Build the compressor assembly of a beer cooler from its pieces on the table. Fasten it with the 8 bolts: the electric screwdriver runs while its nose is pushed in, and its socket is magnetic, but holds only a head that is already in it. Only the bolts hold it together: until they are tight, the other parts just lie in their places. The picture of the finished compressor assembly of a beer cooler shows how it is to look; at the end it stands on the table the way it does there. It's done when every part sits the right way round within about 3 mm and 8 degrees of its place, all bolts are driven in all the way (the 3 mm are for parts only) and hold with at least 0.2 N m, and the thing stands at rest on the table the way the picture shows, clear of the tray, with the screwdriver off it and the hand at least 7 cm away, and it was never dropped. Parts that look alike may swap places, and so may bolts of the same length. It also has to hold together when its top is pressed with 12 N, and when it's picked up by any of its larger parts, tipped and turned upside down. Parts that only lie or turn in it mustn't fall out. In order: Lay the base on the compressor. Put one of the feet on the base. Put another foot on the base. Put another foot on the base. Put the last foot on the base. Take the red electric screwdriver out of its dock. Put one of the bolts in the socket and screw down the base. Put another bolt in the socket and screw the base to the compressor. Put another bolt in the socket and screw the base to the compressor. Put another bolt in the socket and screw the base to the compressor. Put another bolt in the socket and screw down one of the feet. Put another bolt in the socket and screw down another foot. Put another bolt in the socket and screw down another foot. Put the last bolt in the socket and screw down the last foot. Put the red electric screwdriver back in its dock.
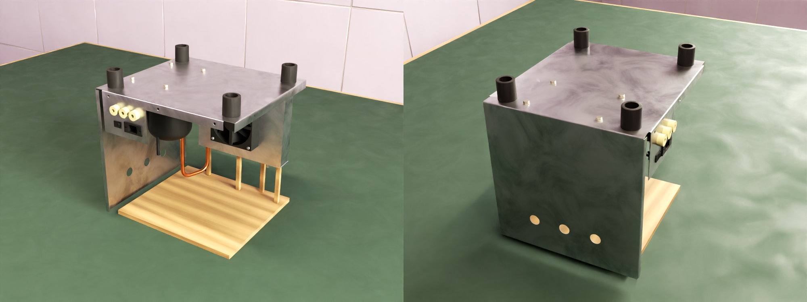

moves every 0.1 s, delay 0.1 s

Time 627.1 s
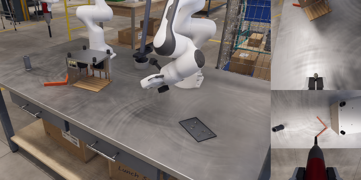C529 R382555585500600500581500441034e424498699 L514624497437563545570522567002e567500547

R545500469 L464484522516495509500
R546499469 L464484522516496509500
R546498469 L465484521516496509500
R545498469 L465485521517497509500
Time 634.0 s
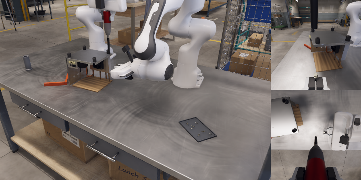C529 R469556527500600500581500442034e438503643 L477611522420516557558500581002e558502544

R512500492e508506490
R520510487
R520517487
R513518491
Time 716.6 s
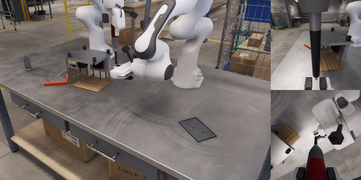C529 R477570521500600501535501406034e444509636 L477611521420515558558501581012e574506533

R500492500
R500495500500501500500
hold
hold
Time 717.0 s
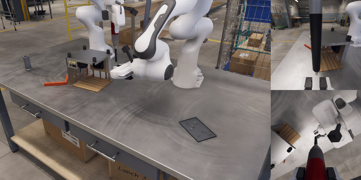C529 R477567521500600501535501406034e444508636 L477611521420515558558501581012e574506533

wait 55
L500500500500500500503
R499494502500499500500 L505500496
R496487505500498500500 L513499491499500500500
R487486515500496500500 L519500486495501500495
R476493528500493500500 L520504486488502501500
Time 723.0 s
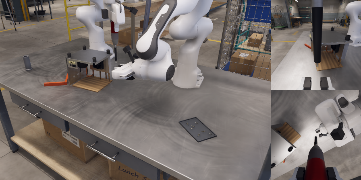C529 R477565522500600501536501407034e443508637 L479611519420516557558501581015e574505534

R469499537500491500500 L519507486484503501500
R467499540500491500500 L519507487483504501505
R466499541500491500500 L520507487482505501500
R465500541501491500500 L521508487482505501500
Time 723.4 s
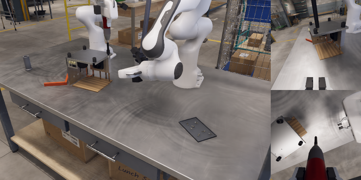C529 R465564537500600500547500412034e436499653 L488613513422526556561519577009e574503538

R465500541501490500500 L520508487483505501500
R465499540501490500500e480494541 L520508486483505500500
R465497539501491501500 L520508487483506500500
R466499539501491501500 L520509487483507500500
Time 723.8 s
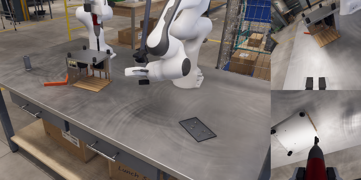C529 R450564554501600500560499420034e428495672 L496616507425539554566539564009e574501542

R468499539500490500500 L520509487483507500500
R467498539500491500500 L520509487484508500500
R467497538501491500500e482508540 L520509487484508500500
R468498538501491501500 L519508487484508500500
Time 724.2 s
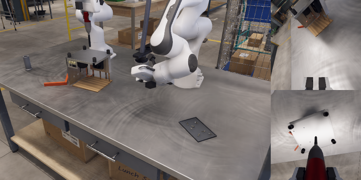C529 R436564572500600499571499430034e421496690 L505620502431551550572554544009e574501543

R470500536501491501500 L519508487484509499500
R473502534501492500500 L520508486485510499500
R480508524501494500500 L520508485485510499500e506500499
R491515511 L520508486485510499500
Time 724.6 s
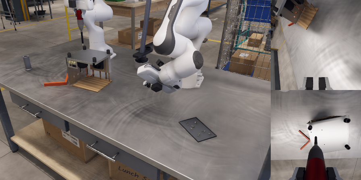C529 R423564588500600500580500440034e415502707 L514624496437562546576562519009e574501544

R498514503 L520509487485510499500
R500506500 L520509486486510499500
L521508486486511498500
L520508486486512498500
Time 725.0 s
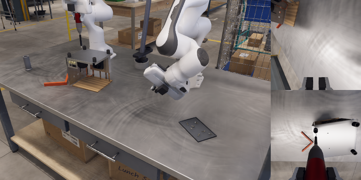C529 R421570591500600501581501442034e415503709 L522628489444572541577563493009e577501543

R500499500 L519508487486512498500
L519508488487512498500
L519508488488513497500
L520508486488513497500
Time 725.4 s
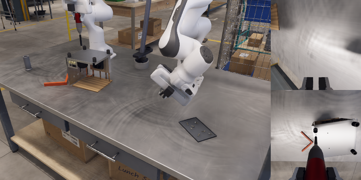C529 R421569590500600501581501442034e415503709 L531631483453581534574558466009e578501542

L520508486488513497500
L520508486488513497500
L520508486489514496500
L520508486489514496500
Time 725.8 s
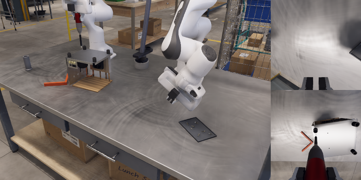C529 R421569591500600501581501442034e415503709 L540635477462588528567547442009e580502540

L520508486490514496500
L521508486490514496500
L521507486490514495500
L520507486491514495500
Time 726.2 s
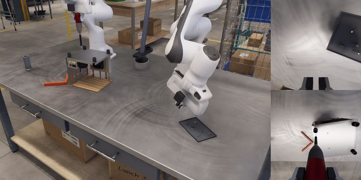C529 R421569591500600501581501442034e415503709 L549638471473594521554533422009e582504537

L520508486491515495500
L521509487491515495500
L521508487492515494500e509505492
L520508486493515494500
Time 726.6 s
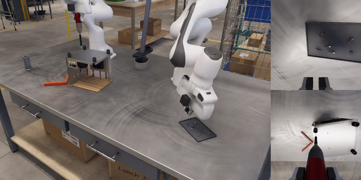C529 R421569591500600501581501442034e415503709 L558641465483598512536518409009e585505534

L520508486493515494500
L520508487493516493500
L520509487494515493500
L518513488495513494500
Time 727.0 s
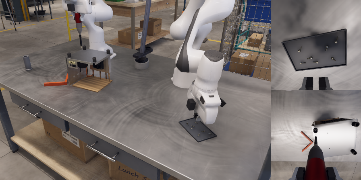C529 R421569591500600501581501442034e415503709 L566645458494600505514505401009e587508531

L512516492497508496500
L505518497498503498500
L501514500
L500507501
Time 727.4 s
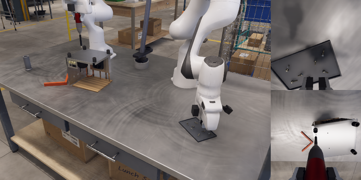C529 R421569591500600501581501442034e415503709 L571651455501600500501500400009e589512525

hold
hold
hold
hold
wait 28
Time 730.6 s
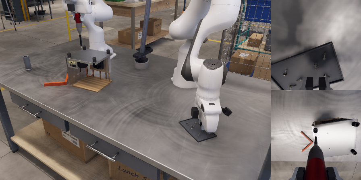C529 R421569591500600501581501442034e415503709 L571653455501600500501500400009e589513524

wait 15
R500502500 L500505500500501500500
R500508500 L500513499500502500500
R500510500 L499515500500503500500
R501507500 L499510501
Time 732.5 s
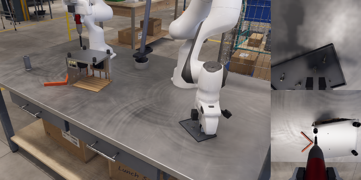C529 R421572591500600501581501442034e415502709 L571656455501600500499500400009e589515522

R501504500e496501500 L499505501
R500503500 L500503500
L500503500
R500500500
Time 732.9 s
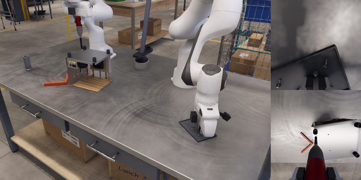C529 R421574591500600501581501442034e414502708 L571659455501600499498499400009e589517519

hold
L500501500
hold
hold
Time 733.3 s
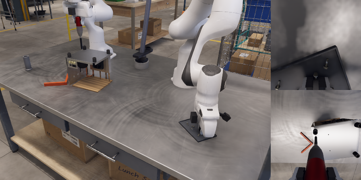C529 R421574591500600501581501442034e414502708 L571659455501600500498500400009e589517519

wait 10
R500500500
R499501499
R499502499
hold
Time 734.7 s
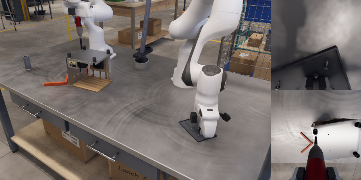C529 R421575590500600501581501442034e414502708 L571659455501600499498499400009e589517519

R500501500
R500501500
R500501500
hold
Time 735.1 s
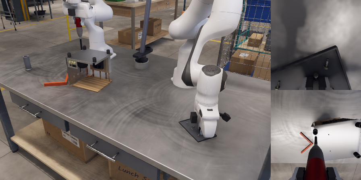C529 R421575590500600501581501442034e414502708 L571659455501600499498499400009e589517519

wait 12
L501499500500500500491
R500499501
R500497501 L500500500
hold
hold
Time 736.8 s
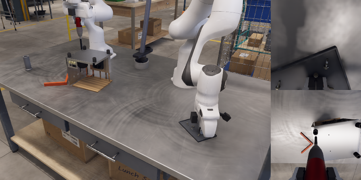C529 R421575591500600501581501442034e414502708 L571659455501600499498499400002e589517519

hold
R500500500 L500499500
R500501500 L500494501
R500502500 L500488501
L500485500
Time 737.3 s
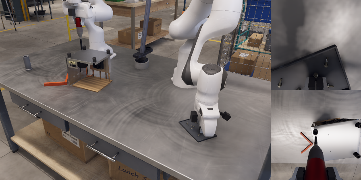C529 R421575591500600501581501442034e414502708 L571657455501600499498499400002e589516520

L500487500
L500492500
hold
hold
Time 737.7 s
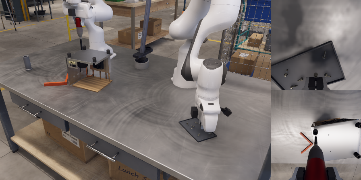C529 R421576591500600501581501442034e415502708 L571653455501600499498499400002e589513524

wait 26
L500499500
R500502500 L499492501501499501500
R500504500 L496485502501497502500
L490485506503492503500
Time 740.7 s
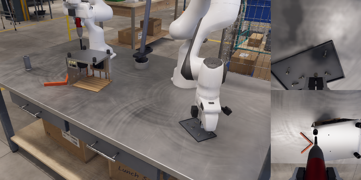C529 R421576591500600501581501442034e415502708 L571651456500600500500500400002e589512525

L484490511505487505500
R500503500 L481491513506485506500
L480491513507485507500
L479491513507484507500
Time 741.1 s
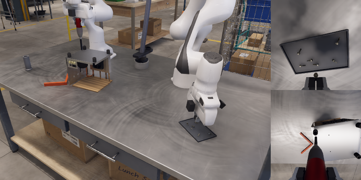C529 R421576590500600501581501442034e415502708 L564646460492599506519508402002e588509530

R500504500 L479492514507484506500
L480492514508485505500
R500503501 L480492513509485505500
L480492512509485505500
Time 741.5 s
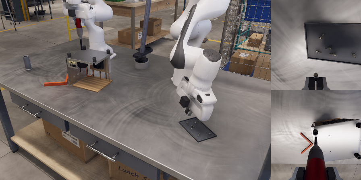C529 R421576590500600501581501442034e415502708 L555642467481597514540521411002e586506533

L480492513509486505500
L480491513509486505500
R500503500 L480491513510485505500
R500504500 L480491514511485504500
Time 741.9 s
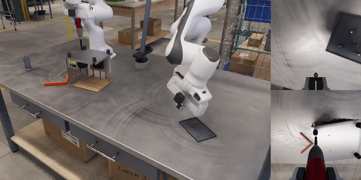C529 R421576591500600501581500442034e415502708 L547639472470593522557536426002e584504536

L480492514511486503500
L479492514511487503500
R500503501 L479492514511487503500e499498504
L480491513512487503500
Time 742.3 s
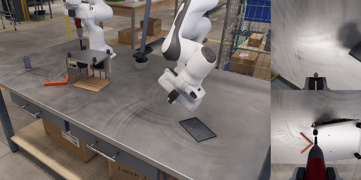C529 R421577591500600501581501442034e415502708 L538635479461587529569549447002e581503539

L481491513513487503500
R500503500 L481491513513487503500
L481492514513487502500
L481492514513488502500
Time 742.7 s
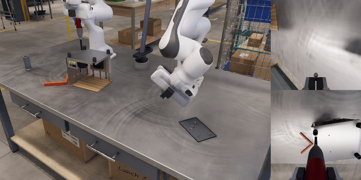C529 R421577591500600501581501442034e415502708 L529631485451579536576559472002e580502541

R500503500 L481491513513489502500
L481491513514489501500
L481491513515489501500
L480491513515489501500
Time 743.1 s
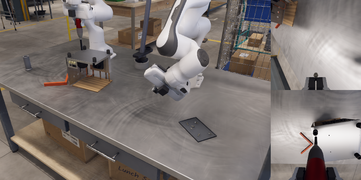C529 R421577591500600501581501442034e415502708 L521628491443571542578563499002e578501542

R500504500 L480491512515490501500
L480492512515490501500
L480492513515490501500
L480492514515491501500
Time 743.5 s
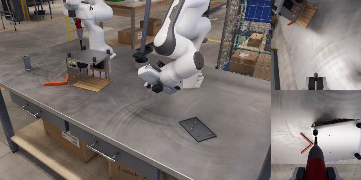C529 R421577591500600501581501442034e415502708 L512624496435560547575561526002e577501542

L481491514516492500500
L481491513516492500500
L480491513516492500500
L480491513517493500500
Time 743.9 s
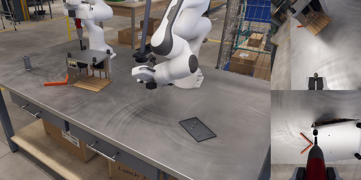C529 R421577591500600501581501442034e415502708 L504620502429549551571551549002e576501542

R500503500 L480491513517493500500e504503493
L481491512517494499500
L481491513517494499500
L480491513517495499500
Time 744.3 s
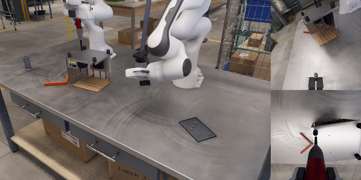C529 R421577591500600501582501443034e415502708 L495616508425537555566535567002e576502539

R500503500 L480491514517495499500
L481491513518495499500
L481491514517496499500
L480492514516497500500
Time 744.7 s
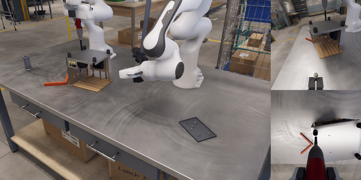C529 R421577590500600501581501442034e415502707 L487612514421524557561513578002e576504537

L479494515513498499500
R500501500 L480498514508499500500
R500499501 L483501511e500505492
L490502506
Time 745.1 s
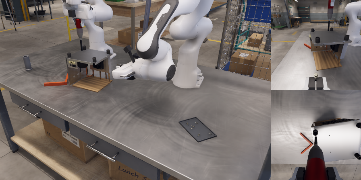C529 R421577591500600501581501442034e415502708 L478611520420515558559500581002e576506533

hold
R500500500500500500500
hold
hold
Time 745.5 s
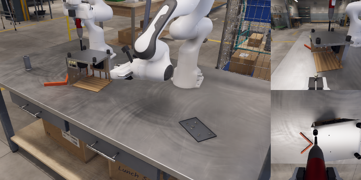C529 R421577591500600500581500442034e415502708 L476611521420515558559500581002e576507531

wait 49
R500498500
R500493500
R500486500
R500478500
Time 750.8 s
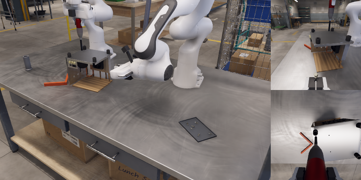C529 R421576591500600500581500442034e415502708 L476611521420515558559500581002e576507531

R500476500
R500476499
R503481495
R510490488
